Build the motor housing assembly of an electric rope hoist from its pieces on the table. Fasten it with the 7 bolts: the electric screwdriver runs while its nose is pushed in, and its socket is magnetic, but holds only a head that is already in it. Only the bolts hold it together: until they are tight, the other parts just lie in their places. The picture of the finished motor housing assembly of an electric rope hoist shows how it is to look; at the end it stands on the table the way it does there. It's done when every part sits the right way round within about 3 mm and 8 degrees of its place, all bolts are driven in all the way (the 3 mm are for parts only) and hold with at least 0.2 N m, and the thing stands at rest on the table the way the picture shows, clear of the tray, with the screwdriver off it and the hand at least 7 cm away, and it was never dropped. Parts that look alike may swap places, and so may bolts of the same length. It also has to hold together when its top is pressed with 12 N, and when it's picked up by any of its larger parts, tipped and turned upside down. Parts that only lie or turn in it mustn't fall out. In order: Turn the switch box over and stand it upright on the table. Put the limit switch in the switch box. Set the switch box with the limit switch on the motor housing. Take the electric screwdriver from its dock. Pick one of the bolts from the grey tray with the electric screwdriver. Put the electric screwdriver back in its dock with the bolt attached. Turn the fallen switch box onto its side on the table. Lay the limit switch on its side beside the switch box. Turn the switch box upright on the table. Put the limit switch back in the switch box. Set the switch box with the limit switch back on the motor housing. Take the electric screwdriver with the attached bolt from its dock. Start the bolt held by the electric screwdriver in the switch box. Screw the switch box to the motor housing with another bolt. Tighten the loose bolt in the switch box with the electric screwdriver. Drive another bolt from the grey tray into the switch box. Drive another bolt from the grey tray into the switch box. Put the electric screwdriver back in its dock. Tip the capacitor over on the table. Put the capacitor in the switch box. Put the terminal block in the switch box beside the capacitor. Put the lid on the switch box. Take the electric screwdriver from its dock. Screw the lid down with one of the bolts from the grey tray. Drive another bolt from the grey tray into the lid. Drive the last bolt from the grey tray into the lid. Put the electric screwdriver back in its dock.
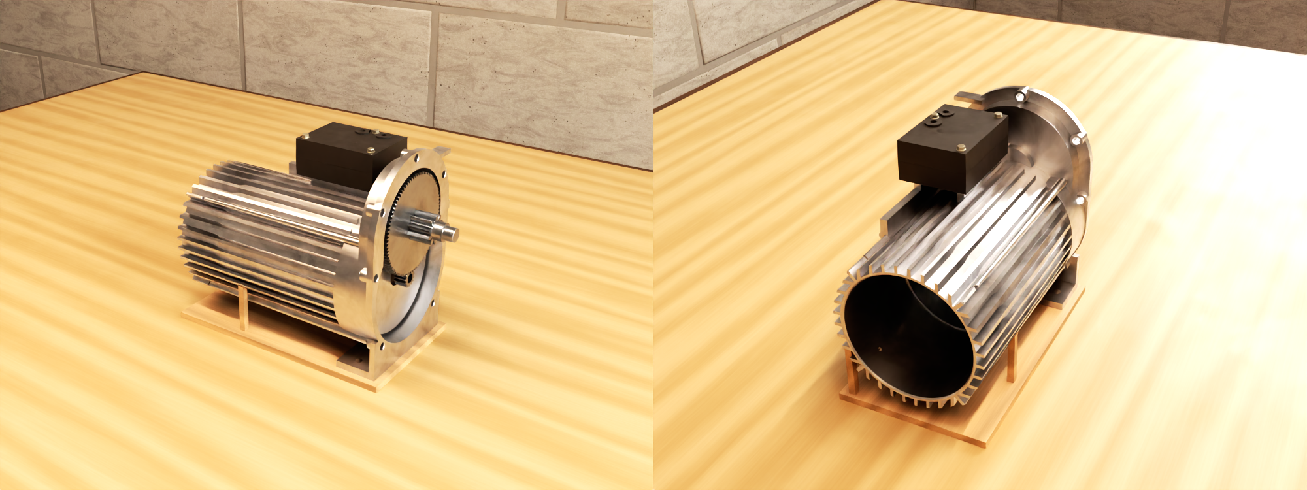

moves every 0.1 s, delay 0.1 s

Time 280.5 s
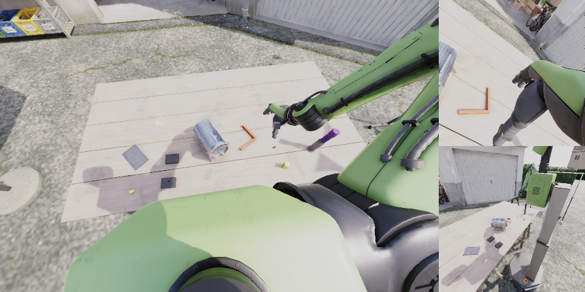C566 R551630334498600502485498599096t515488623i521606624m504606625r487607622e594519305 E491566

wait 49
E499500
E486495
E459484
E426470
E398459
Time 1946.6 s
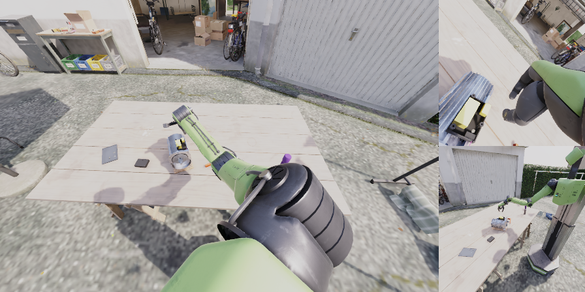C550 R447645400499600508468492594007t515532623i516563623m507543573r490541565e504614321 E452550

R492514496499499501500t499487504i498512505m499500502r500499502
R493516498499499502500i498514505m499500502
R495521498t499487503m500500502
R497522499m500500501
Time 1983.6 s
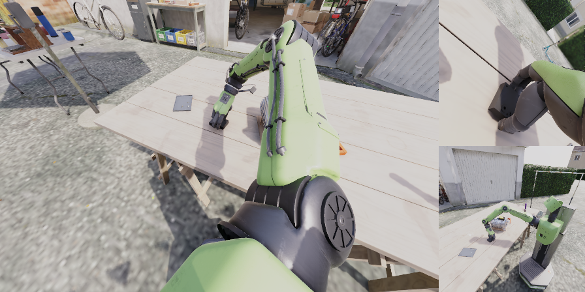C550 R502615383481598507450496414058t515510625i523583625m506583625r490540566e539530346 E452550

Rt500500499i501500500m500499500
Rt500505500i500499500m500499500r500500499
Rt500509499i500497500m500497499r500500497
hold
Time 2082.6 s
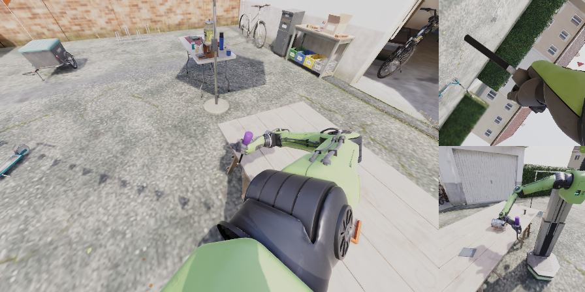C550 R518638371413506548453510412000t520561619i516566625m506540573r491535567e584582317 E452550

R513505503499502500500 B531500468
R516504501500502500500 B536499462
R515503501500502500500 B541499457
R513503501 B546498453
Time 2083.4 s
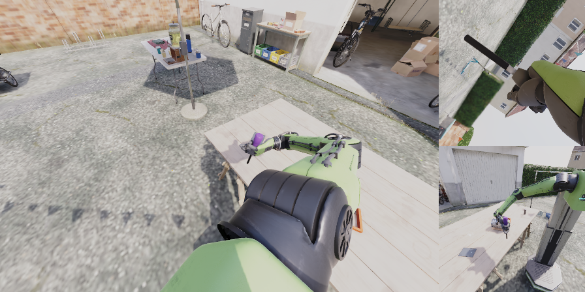C550 R530641372415506552449508415000t520561619i516566625m506540573r491535567e586585313 E452550

R506501501 B565495440
R504501501 B568495439
R503501501 B569495439
B571495438
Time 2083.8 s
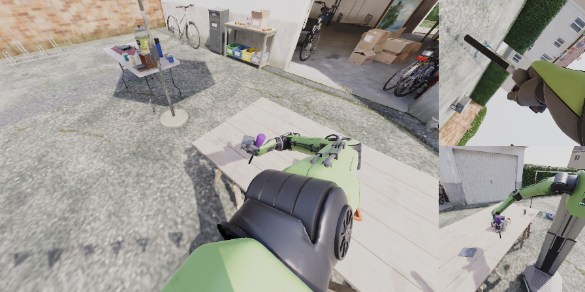C550 R533642372415505553448508415000t520561619i516566625m506540573r491535567e586586313 E452550

R501501500 B572495438
B573495438
B573495438
R500500501 B572495439
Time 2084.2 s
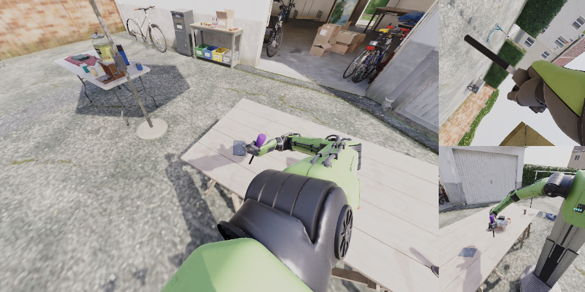C550 R533642372415505553448508415000t520561619i516566625m506540573r491535566e586586312 E452550

Rr499502495 B571495440
R499499501 B568495442
R497499500 B566495444
R496499500 B564496447
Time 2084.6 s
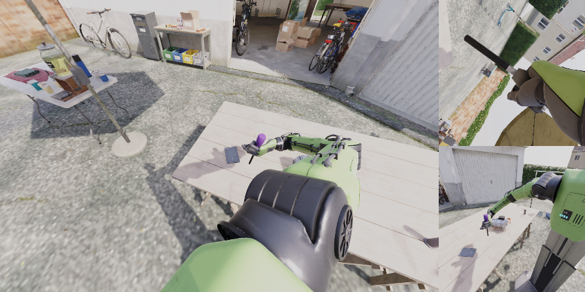C550 R533642372415506553448508415000t520561619i516566625m506540573r491535566e586586312 E452550

R495498500 B561496450
R494498501 B558496451
R495498500500499499500 B554497454
R494498499 B549497460
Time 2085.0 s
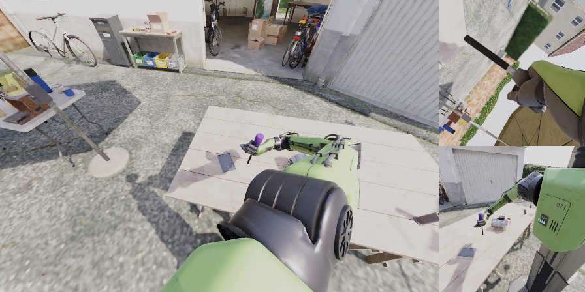C550 R530641372415505552448508415000t520561619i516566625m506540573r490535566e586586313 E452550

R493497499 B544497464
R492497499499499499500 B540498468
R490496499 B534498474
R489497499500499499500 B529499479
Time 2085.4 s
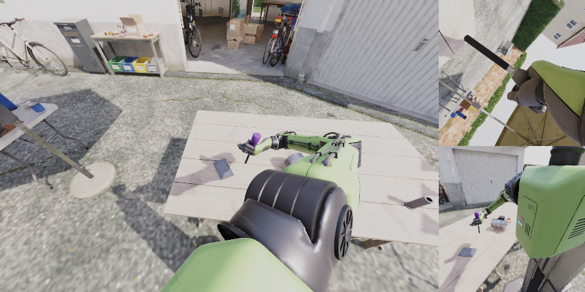C550 R527640372414506551450508414000t520561619i516566625m506540573r490535566e586584314 E452550

R489496498500498499500 B523499485
R488496498500498499500 B517499490
R490496498 B511499493
R491496498500498500500 B505499497
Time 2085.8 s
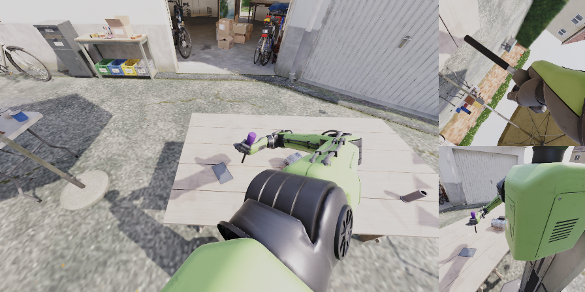C550 R521639371413507549451509413000t520561619i516566625m506540573r490535566e586583314 E452550

R492497498
R494498498
R498498499
hold
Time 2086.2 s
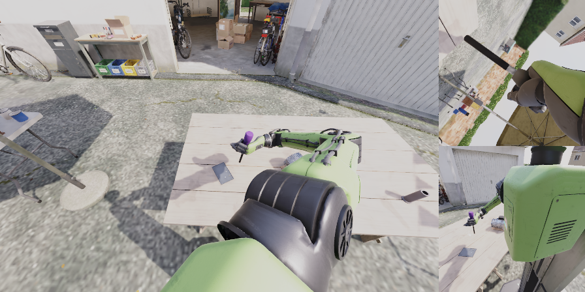C550 R518638371412506548453509412000t520561619i516566625m506540573r490535566e585582316 E452550

hold
hold
R499499499
hold
